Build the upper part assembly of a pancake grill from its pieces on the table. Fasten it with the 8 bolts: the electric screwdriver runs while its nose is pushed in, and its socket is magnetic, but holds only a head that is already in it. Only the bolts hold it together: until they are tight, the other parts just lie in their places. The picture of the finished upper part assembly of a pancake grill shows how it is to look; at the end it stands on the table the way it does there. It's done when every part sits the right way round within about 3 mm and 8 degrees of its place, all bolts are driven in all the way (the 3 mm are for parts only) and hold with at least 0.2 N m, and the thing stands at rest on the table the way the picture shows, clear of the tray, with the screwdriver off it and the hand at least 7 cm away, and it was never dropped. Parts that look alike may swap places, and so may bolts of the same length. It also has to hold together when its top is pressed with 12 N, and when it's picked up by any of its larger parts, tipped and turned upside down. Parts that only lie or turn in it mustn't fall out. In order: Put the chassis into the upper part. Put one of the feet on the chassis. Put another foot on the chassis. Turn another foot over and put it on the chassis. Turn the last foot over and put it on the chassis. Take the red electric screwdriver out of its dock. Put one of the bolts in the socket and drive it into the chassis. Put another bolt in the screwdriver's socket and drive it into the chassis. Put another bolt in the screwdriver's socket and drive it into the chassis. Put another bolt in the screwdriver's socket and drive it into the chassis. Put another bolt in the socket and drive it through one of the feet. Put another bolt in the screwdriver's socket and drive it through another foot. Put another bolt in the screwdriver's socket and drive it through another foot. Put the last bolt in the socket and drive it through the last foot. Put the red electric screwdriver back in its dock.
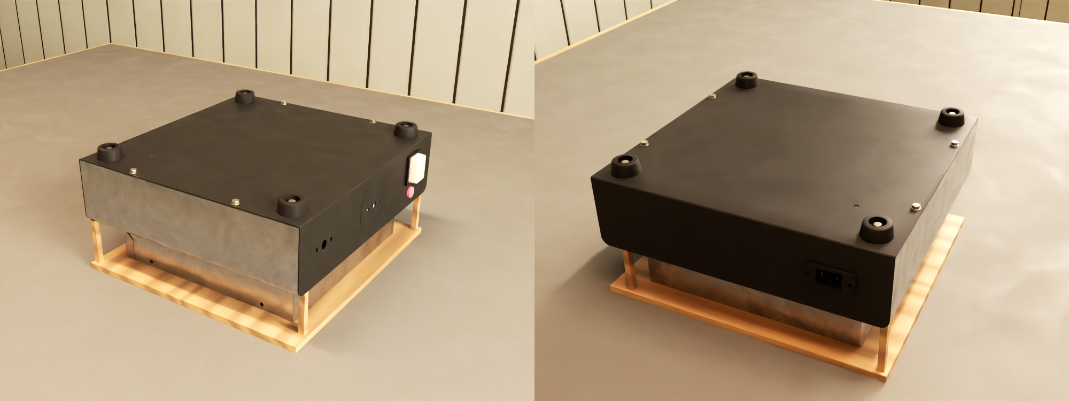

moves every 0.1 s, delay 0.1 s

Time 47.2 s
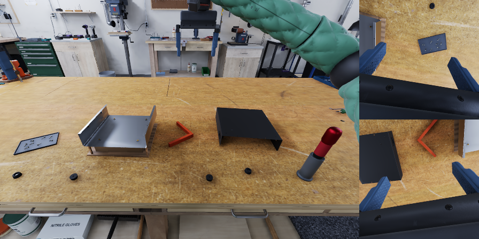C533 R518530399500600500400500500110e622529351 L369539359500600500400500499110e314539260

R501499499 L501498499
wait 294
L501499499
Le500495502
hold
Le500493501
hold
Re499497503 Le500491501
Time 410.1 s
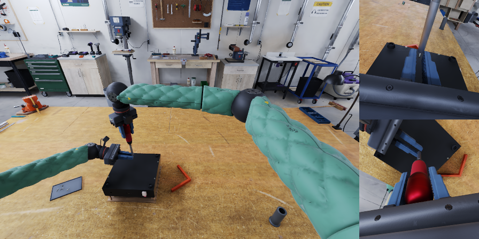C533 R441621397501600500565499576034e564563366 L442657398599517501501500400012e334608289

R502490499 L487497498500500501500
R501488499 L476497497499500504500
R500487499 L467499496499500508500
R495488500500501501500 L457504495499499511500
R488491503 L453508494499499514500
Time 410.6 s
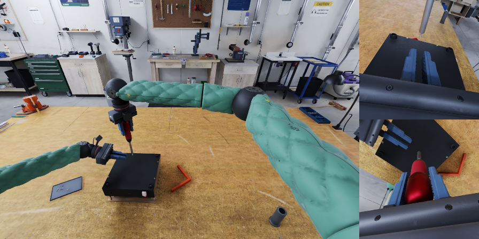C533 R441616398501600500565500576034e564561366 L430657397597525501501499400012e330604286

R481496505500501500500 L449512493498499518500
R477501506500502500500 L449514492497499522500
R475504507 L448515493497499524500
R474506507501501500500 L448515493497499523500e494480498
R475507507501502500500 L449515492498499521500
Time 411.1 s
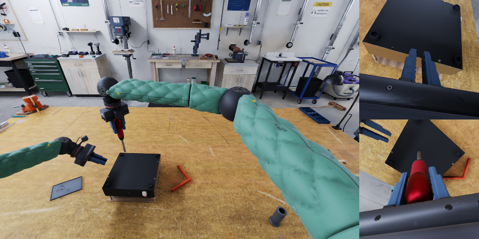C533 R430617402500600499567500574034e554561365 L403665393582557501504495400012e324591278

R475509507 L449514492498499520500
R476511507500502501500 L449515492498498520500
R478515506 L449514492499498519503
R483518505 L447516491499498520500
R488519502501501501500 L447516492498498521500
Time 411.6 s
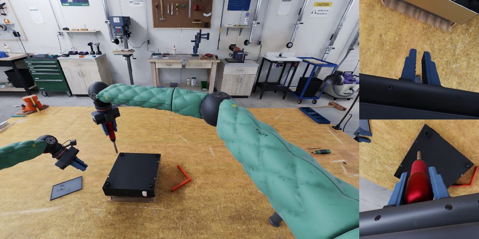C533 R416625406500600499569501572034e538565362 L375674389557582501510494401014e320583273

R495517500 L448516492498497522496e501495504
R500515500500501500500 L448518491499497524500
R502511499 L449520491500497524500
R502508498 L452525491500498523500
R501502498 L461529493499498519500
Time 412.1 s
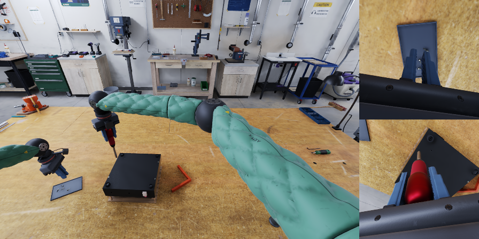C533 R414635407500600499571501571034e534570361 L346686385520598501517497401011e318579269

L471532496500498515500
R501498499 L484530497500499510500
L496522498500500506500
L502511499
hold
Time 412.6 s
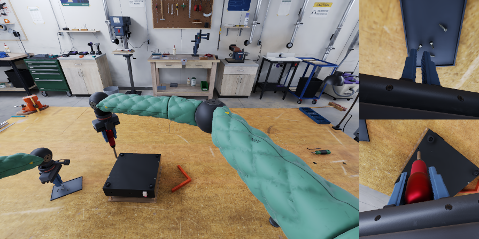C533 R414636407500600499570501571034e534571361 L335700384500600500519500402011e320583272

hold
R501497498
hold
hold
hold
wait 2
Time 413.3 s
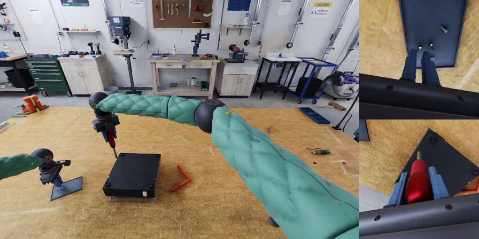C533 R414636407500600499570501571034e534571361 L335701384500600500519500402011e320584272

hold
hold
hold
hold
hold
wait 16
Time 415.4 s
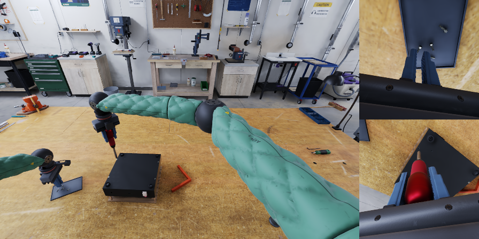C533 R414636407500600499570501571034e534571361 L335701384500600500519500402011e320584272

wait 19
R500498500
R499500502
R498502502
R498504501
R499504500
R501501499
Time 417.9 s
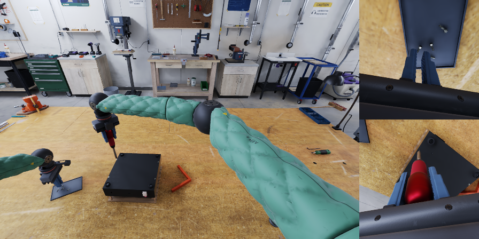C533 R413637408500600499570501571034e532572360 L335701384500600500519500402011e320584272

hold
hold
hold
hold
hold
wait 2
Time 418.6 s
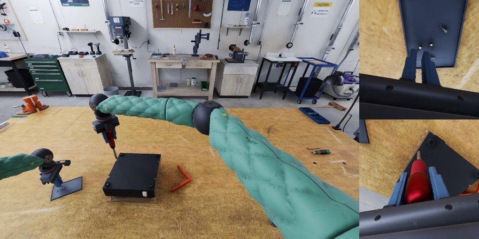C533 R413638408500600499570501571034e532572360 L335701384500600500519500402011e320583272

hold
hold
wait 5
R501498498
R501500498
R501501498
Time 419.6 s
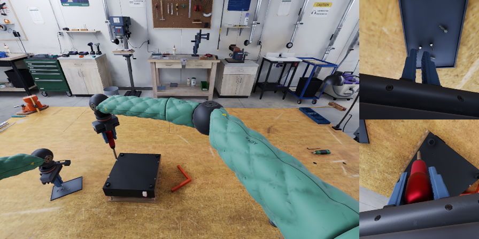C533 R413639408500600499570501571034e532572360 L335701384500600500519500402011e320583272

R501502499
R501502499
R502502499
R502502499
R501502499
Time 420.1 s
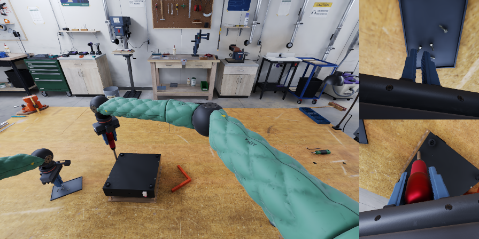C533 R413641408500600499570501571034e532574360 L335701384500600500519500402011e320584272

R502497498
hold
hold
hold
hold
R501498499
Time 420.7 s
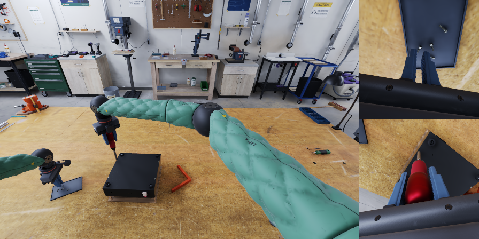C533 R413641408500600499570501571034e532574360 L335701384500600500519500402011e320584273

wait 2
R501499499
R500500499
R500502499
R501503499
R501502499
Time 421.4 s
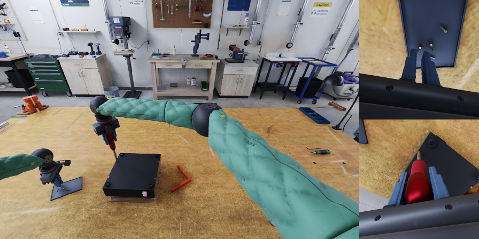C533 R413641408500600499570500571034e531574360 L335701384500600500519500402011e320584273

R501502499
R501502499
hold
hold
R501502499
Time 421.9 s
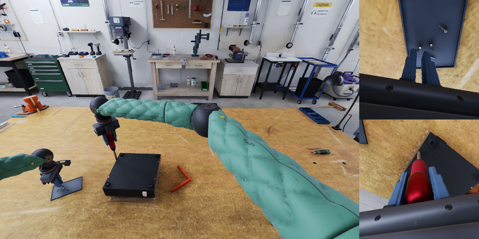C533 R412642408500600499570500571034e531574360 L335701384500600500519500402011e320584273

hold
hold
hold
hold
hold
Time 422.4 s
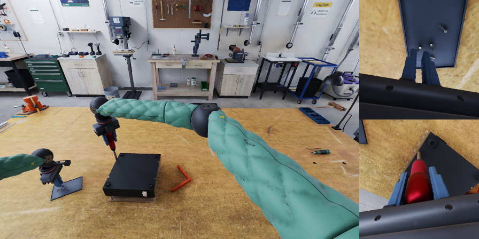C533 R412642408500600499570500571034e530574360 L335701384500600500519500402011e320584273

R501502499
hold
hold
hold
hold
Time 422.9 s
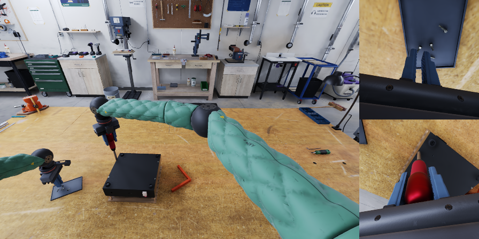C533 R412642408500600499570500571034e530575360 L335701384500600500519500402011e320584273

R502502499
hold
hold
hold
hold
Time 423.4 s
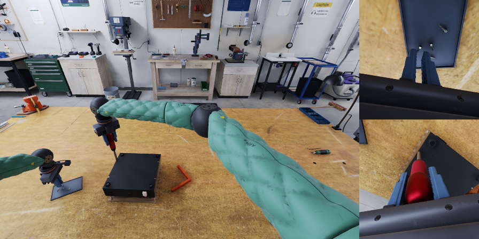C533 R413643408500600499570501571034e531575360 L335701384500600500519500402011e320584273

hold
R501502499
hold
hold
hold
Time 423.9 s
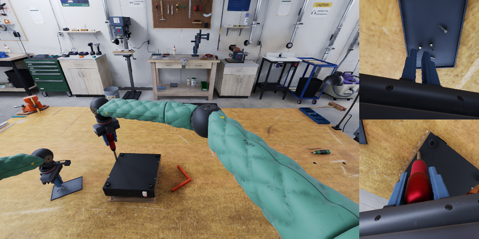C533 R412643408500600499570500571034e530575360 L335701384500600500519500402011e320584273

hold
hold
R502502499
hold
hold
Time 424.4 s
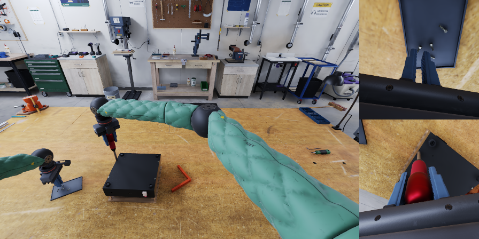C533 R412643408500600499570501571034e531575360 L335701384500600500519500402011e320584273

R501502499
hold
hold
hold
hold
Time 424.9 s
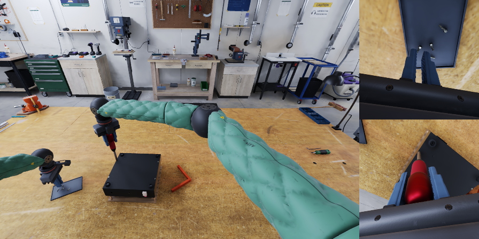C533 R412643408500600499570500572034e530575360 L335701384500600500519500402011e320584273

hold
hold
R502502499
hold
R501502499
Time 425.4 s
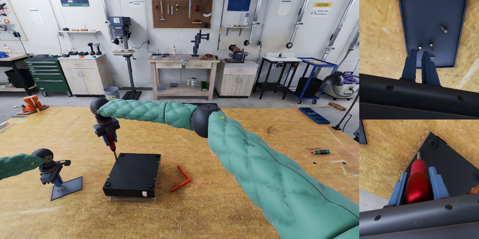C533 R413643408500600499570501571034e531575360 L335701384500600500519500402011e320584273

R501502499
hold
hold
hold
R501503499
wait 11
R502501499 L501499499500502500503
R502497499 L499502500500507500500
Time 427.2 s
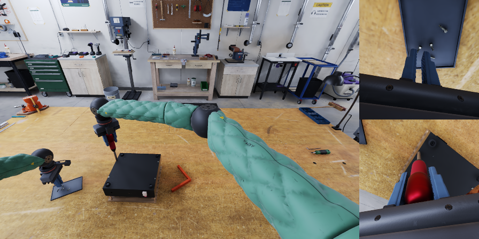C533 R412643408500600499570500571034e530575360 L335701384500600500519500402011e320584273

R502493499 L499504501500510500500
R501491499 L499504501500508500496
R501488499 L500504500501506500500
R502484499 L500503498
R503487498 L501502498500501501500
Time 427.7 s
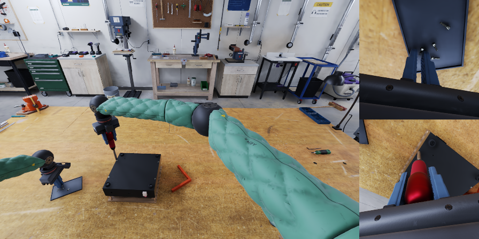C533 R413640408500600499570501571034e531574360 L335704384500600501505501400009e321585273

L501502498
R500497498
hold
L501502498500500500491
hold
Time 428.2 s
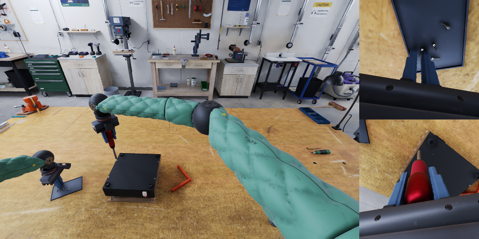C533 R412638408500600499570501571034e531572360 L334704385499600501505501400009e321585274

hold
hold
L501502498
L501502498499500500500
hold
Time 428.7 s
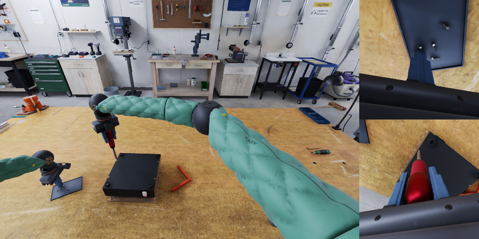C533 R412638408500600499570501571034e531572361 L334704385499600501505501400000e321585274

hold
hold
hold
L501502498500499500514
L501502498500499500510
hold
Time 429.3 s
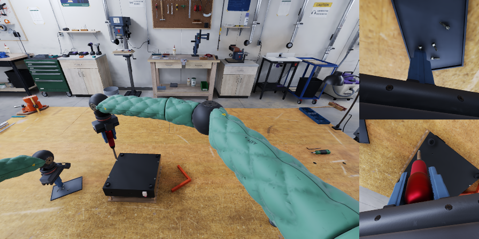C533 R412638408500600499570501571034e531572361 L334704385500600501505501400000e321585274

hold
hold
L501495499
L501490499
R502497498 L501487499
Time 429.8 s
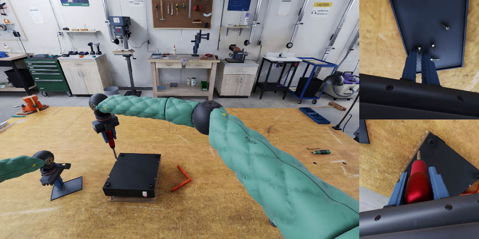C533 R413638408500600499570501571034e532572360 L335704384500600500505500400010e321585274

L501487499
L500491499
hold
hold
hold
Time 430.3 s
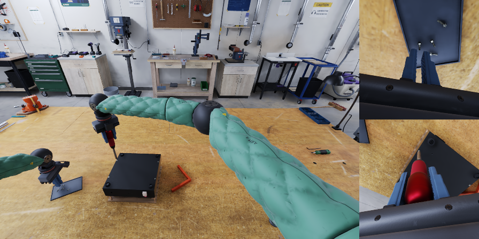C533 R413638408500600499570501571034e532572361 L334701384500600500505500400010e320584273

hold
hold
hold
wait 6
L502499499500498501500
L503502499500493501500
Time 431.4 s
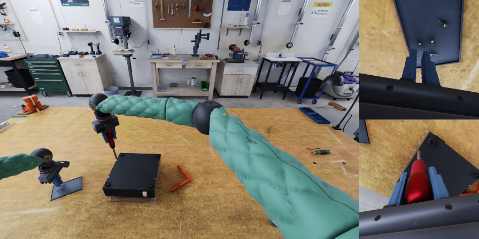C533 R413638408500600499570501571034e532572360 L334701384500600500505500400010e320584272

L503505499500490500500
L502505499500491500500
L502505499500494500500
L502504499
L501503499
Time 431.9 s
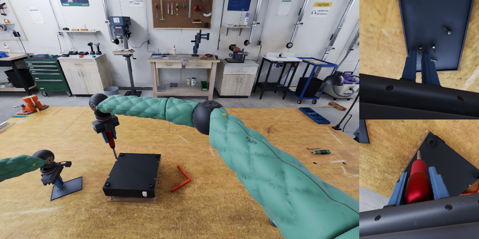C533 R413638408500600499570501571034e532572360 L335704384499600500519500402010e321585274

hold
hold
L501500498500500501490
hold
L501500499500500500500
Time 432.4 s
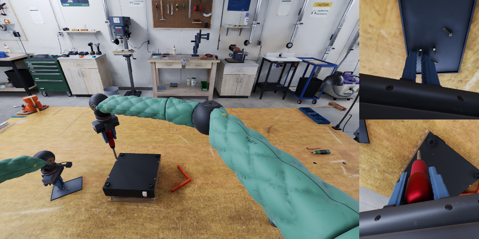C533 R413638408500600499570501571034e532572361 L335705384499600500519500402002e321586274

hold
hold
hold
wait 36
R501495499 L501496498
R501492499 L501490498
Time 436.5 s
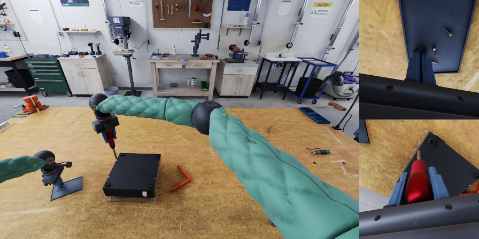C533 R413638408500600499570501571034e531572361 L335705384499600500519500402002e321586274

R501486498501499500500 L503479499500500496500
R501481496501497500500 L507468500500501489500
R500477494500496500500 L516460502500503482500
R499474492500495500500 L529457504501503477500
R497473490500495500500 L540458507501504472500
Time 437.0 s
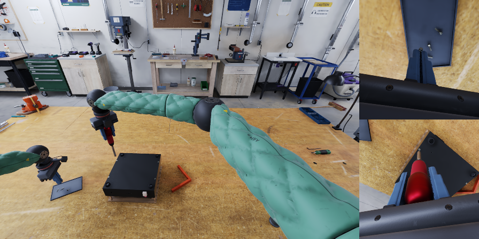C533 R413632407500600500568500573034e532568361 L338693385514599500517498402002e319582270

R496472489500494500500 L548462509501504468500e505507513
R495473487500494500500 L552467510502504467500
R495473486500494500500 L555470512503504468500
R495476484500493500500 L557473511503503469500
R495485484500491500500 L556475510503502470500
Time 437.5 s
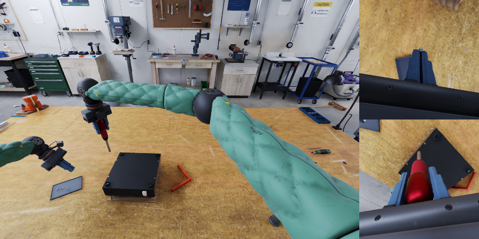C533 R410617401500600500560500580034e532561361 L363674390563578500507494400002e320583271

R496495486500492500500 L556475510503502469500
R499505492500495500500 L557475510504503467500
R501510497500498501500 L554479508504502470500
R502509499500499501500 L553485506503501477500e519530521
R502504499 L546490504502500484500
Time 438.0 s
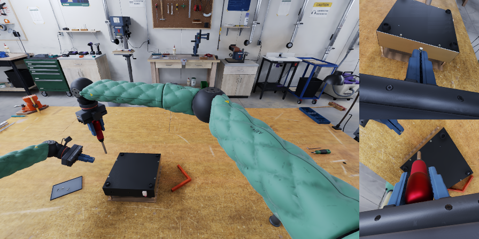C533 R408617396500600500550500586034e531561361 L392662396594533500501498400002e325596278

L535495501501500490500
R501498498 L521500498
L510499499
hold
hold
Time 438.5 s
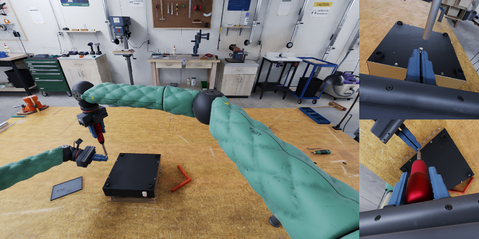C533 R408620396500600500550500587034e531562361 L407662397598518500500500400002e329603281

hold
hold
hold
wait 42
R501499499 L501496498
R500500499 L502495498
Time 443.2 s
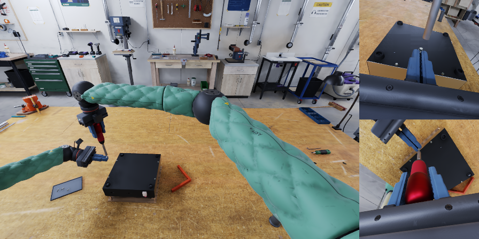C533 R408620396500600500550500587034e531562361 L407662397598518500500500400002e329603281

R499501499501500499500 L502494498
R499501499 L502494498
R500500499 L502495498
hold
hold
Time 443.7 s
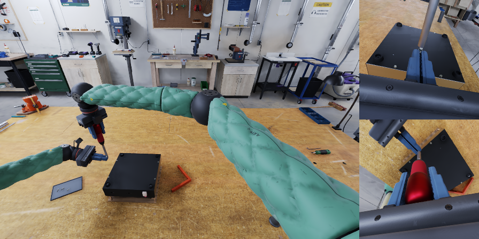C533 R407621397501600501550499587034e530562360 L407660397598518500500500400002e328602281

hold
hold
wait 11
L501496499
L501495500
hold
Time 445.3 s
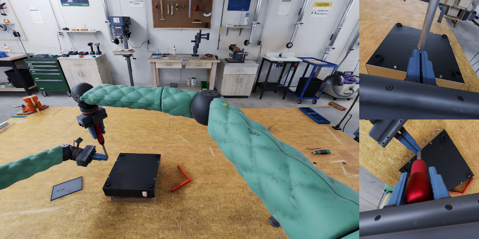C533 R407621397501600501550499587034e530562360 L407659397598518500500500400002e328602281

L501497500
hold
hold
Le506511505
hold
L501497498
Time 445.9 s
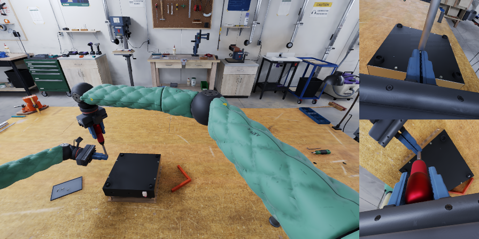C533 R407621397500600501550499587034e530562360 L407659397598518500500500400002e328603280

hold
hold
L501498499500500499500
hold
hold
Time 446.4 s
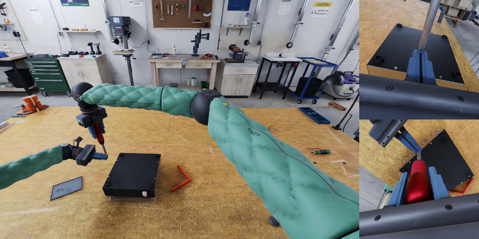C533 R407621397500600501550499587034e530562360 L407659397598517500500500400002e328603280

L501497499
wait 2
R501498498500496500500
R501498498500488500500
R502498498500481500500
R502498498499479500500
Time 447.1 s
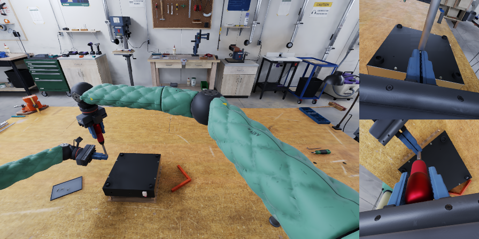C533 R407621397501600501543499590034e530562360 L407659397599517500500500400002e328603280

R502498498499479500500
R501498498500480500500
R501498498500479500500
R501498499499479500500
R501498499499480500500
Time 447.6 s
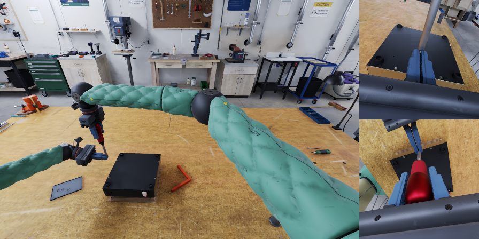C533 R407621397500600501505499600034e530562360 L407659397599517500500500400002e328603280

R502498498500480500500
R502498498500479500500
R502498499499479500500
R501498499499480500500
R501497498500480500500 L500498499
